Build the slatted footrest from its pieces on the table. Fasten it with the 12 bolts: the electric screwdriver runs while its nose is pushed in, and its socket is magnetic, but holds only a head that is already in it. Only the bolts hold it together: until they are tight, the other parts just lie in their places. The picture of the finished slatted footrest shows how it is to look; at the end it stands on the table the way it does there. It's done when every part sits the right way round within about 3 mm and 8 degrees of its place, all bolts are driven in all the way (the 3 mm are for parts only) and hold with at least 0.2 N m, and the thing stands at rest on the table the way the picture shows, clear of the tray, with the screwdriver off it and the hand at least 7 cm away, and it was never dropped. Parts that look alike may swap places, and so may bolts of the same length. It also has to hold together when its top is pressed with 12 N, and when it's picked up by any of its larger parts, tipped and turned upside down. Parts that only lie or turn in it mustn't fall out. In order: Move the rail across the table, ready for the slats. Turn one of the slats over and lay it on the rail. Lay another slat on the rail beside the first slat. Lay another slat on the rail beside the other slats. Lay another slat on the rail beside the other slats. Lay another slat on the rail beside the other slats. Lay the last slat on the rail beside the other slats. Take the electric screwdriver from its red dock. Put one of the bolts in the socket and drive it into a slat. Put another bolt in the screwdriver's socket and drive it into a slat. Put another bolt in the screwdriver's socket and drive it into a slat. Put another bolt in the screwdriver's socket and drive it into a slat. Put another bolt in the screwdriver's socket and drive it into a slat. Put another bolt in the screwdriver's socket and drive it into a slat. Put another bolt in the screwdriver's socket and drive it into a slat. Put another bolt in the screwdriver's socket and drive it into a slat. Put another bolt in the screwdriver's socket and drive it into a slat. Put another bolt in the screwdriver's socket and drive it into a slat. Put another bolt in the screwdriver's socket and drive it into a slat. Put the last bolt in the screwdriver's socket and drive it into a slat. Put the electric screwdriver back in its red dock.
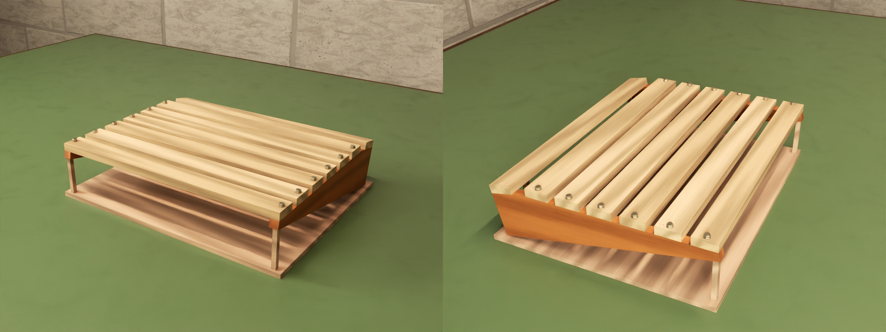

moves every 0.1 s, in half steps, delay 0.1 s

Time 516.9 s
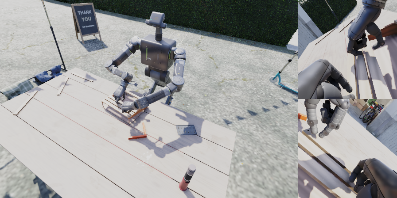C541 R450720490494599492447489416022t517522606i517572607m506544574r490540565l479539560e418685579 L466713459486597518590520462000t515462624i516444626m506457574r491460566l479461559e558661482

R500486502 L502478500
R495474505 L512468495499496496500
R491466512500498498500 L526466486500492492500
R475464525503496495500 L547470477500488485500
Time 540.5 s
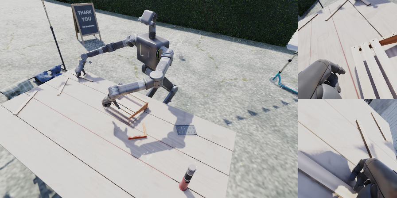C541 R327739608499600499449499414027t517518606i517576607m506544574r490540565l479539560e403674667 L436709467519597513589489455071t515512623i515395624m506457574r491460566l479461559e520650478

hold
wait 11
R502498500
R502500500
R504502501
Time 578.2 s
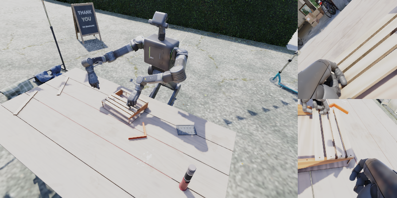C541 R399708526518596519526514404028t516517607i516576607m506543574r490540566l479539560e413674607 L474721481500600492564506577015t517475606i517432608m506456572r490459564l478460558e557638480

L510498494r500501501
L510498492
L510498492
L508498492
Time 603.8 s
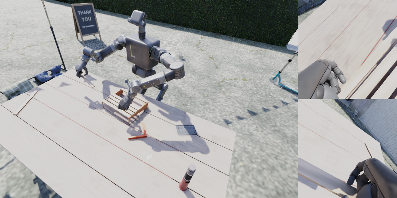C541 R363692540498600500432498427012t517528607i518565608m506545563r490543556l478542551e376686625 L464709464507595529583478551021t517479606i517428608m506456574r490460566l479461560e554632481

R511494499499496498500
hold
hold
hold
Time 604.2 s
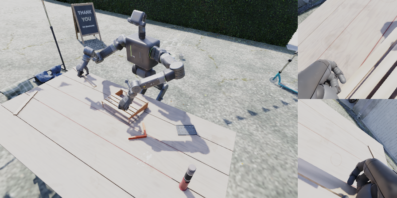C541 R365692539499600500434499425012t517528607i518565608m506545563r490543556l478542551e376687623 L464709464507595529583478551021t517479606i517428608m506456574r490460566l479461560e554632481

hold
B497504501
B488512503
R504496501 B478523506
B469533509
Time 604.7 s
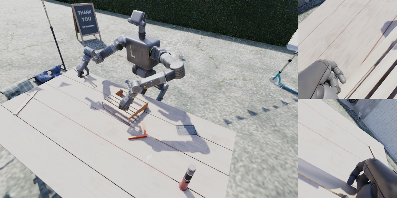C541 R368693539500600500434499425012t517528607i518565608m506545563r490543556l478542551e382687623 L467709464508595529582477552021t517479606i517428608m506456574r490460566l479461560e561632482

B462540511
B458543512
B458543512
B462539511
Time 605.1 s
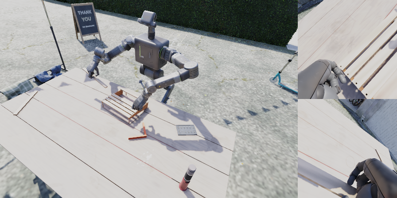C541 R392691537499600499436499423012t517528607i518565608m506545563r490543556l478542551e399687621 L493709465506595530581478554021t517479606i517428608m506456574r490460566l479461560e582632486

B469532509
R494502500500500500500 B478523506
B489513503
R492502500
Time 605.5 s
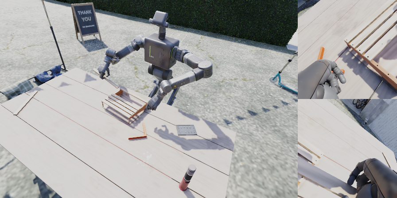C541 R413691536498600500438499421012t517528607i518565608m506545563r490543556l478542551e418687621 L516709467505595530580478556021t517479606i517428608m506456574r490460566l479461560e604632489

hold
hold
hold
hold
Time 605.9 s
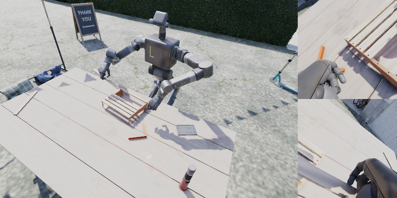C541 R412692535499600500438499421012t517528607i518565608m506545563r490543556l478542551e419686620 L516709466506595530580478556021t517479606i517428608m506456574r490460566l479461560e605632489

hold
hold
hold
hold
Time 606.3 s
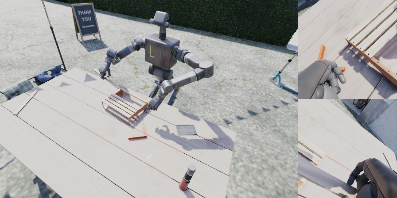C541 R414692535498600500438499421012t517528607i518565608m506545563r490543556l478542551e419686620 L517709467505595530580478556021t517479606i517428608m506456574r490460566l479461560e606632489

hold
hold
hold
hold
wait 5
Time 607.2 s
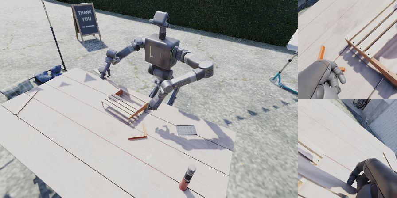C541 R413692535498600500438499421012t517528607i518565608m506545563r490543556l478542551e419686620 L517709467505595530580478556021t517479606i517428608m506456574r490460566l479461560e606632489

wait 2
Le506520500
Re500500500 Le510536500
Le512544501
Re503490505 Le510536502
Le508542502
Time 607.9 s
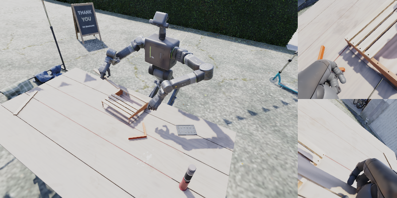C541 R413691535498600499438498421012t517528607i518565608m506545563r490543556l478542551e419686620 L516708466505595530580478556021t517479606i517428608m506456574r490460566l479461560e607637490

Le505538503
Le503540503
Le503538505
Le503538505
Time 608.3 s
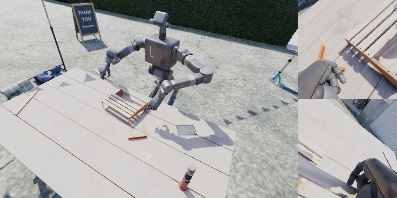C541 R413692535498600500438499421012t517528607i518565608m506545563r490543556l478542551e419686620 L517709467505595530580478556021t517479606i517428608m506456574r490460566l479461560e609645490

hold
hold
hold
hold
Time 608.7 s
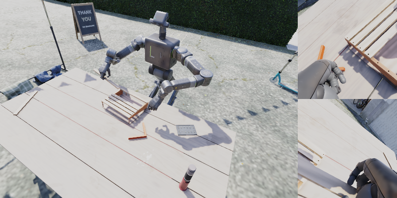C541 R413692535498600500438499421012t517528607i518565608m506545563r490543556l478542551e419686620 L517709467506595530580478556021t517479606i517428608m506456574r490460566l479461560e609650491

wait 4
L500496502t500503500i500497499
R503496495500502494500 L493494502506496501500t499504500i499496499
R507494487497506487500 L483490502511490505500
R513488474494510476500 L470486505520484509500i500498500
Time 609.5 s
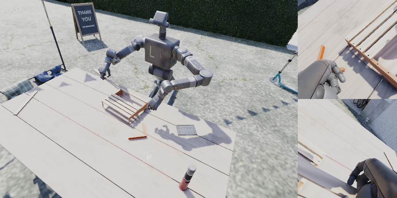C541 R414691534501600499438500422012t517528607i518565608m506545563r490543556l478542551e419686620 L516708467504595532579477557026t516482606i516425607m506456574r490460566l479461560e609650491

R517484463492514467500 L459480508528478511500
R523480450490518458500 L448474512535472515500
R527482443491520454500 L441470514539468516500
R529482443489522452500 L438470515543466517500
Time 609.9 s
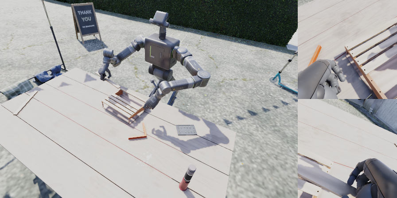C541 R419689524528596491430514430012t517528607i518565608m506545563r490543556l478542551e423687608 L505704469487584553570470565027t516482606i516424607m506456574r490460566l479461560e603652489

R530480446487522451500 L435470515543464517500
R532482446488522450500 L435472515543464519500
R533482444488520450500t501506497 L435472515543466519500
R533482444487520451500 L436474515543466517500
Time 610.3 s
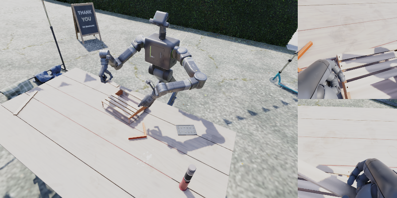C541 R426685514554582480429532438012t517528607i518565608m506545563r490543556l478542551e428689600 L493699472466565568559458569027t516482606i516424607m506456574r490460566l479461560e598654488

R532484446487522451500 L436472517543466517500
R532486446490522450500t500506497 L435472519543464519500
R534486447490522450500e530510472 L435472519543464519500
R536484447487522451500e516506487 L437472519543466517500
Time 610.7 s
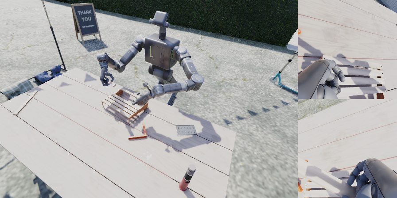C541 R435681500576554463436553445012t518528607i518565608m506545563r490543556l478542551e437691590 L477692476440534572547442567027t516482606i516424607m506456574r490460566l479461560e592660487

R536486447487522451500e507506498 L439472522541466517500
R534488447488522450500e506506500 L443472523537468516500
R534488447489520452500e509508498 L450478520532474514500
R531488452490518456500e511508497 L463484515524482510500
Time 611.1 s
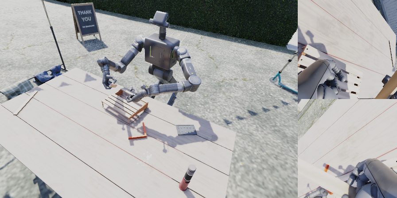C541 R441678489582527450447567449012t518528607i518565608m506545563r490543556l478542551e438692590 L466687479424511564541431560027t516482606i516424607m506456574r490460566l479461560e589662487

R529490460491516463500e511508499 L477490509515488506500
R521490472492512473500 L490492506507494504500
R515492483494508482500e504504499 L497494503
R508494492
